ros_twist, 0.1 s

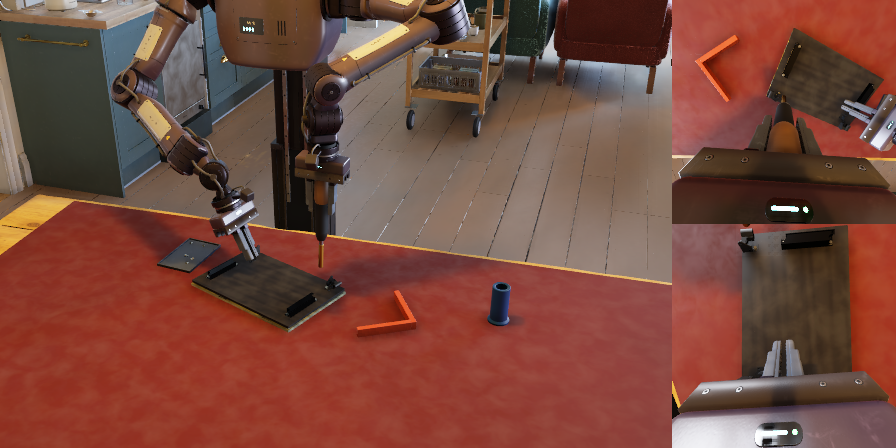R 405 49 68, 8 42 -90, 95 -30 -5, 6. L 424 237 228, 1 -3 -100, -4 -100 3, 34. Base. Camera 1922 746 1007, -85 -27 -46, -30 95 -1

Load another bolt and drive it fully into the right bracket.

right_twist: {linear: {x: -0.063, y: -0.224, z: -0.009}, angular: {x: -0.43, y: 0.50, z: -1.08}}
right_gripper: {position: 0.008}
left_twist: {linear: {x: 0.027, y: -0.163, z: 0.073}, angular: {x: -0.49, y: -0.06, z: -0.65}}
left_gripper: {position: 0.000}
cmd_vel: {linear: {x: 0.000, y: 0.000}, angular: {z: 0.00}}
